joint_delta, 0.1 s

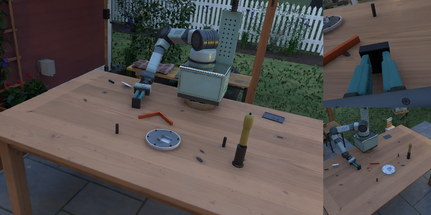R joints 130 94 40 118 40 26 13, 231 -310 42, 95 16 -26, 16 -99 0, 20. Camera 1514 310 696, -84 -31 -44, -38 92 8

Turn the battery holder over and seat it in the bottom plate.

R493516510499507479492500
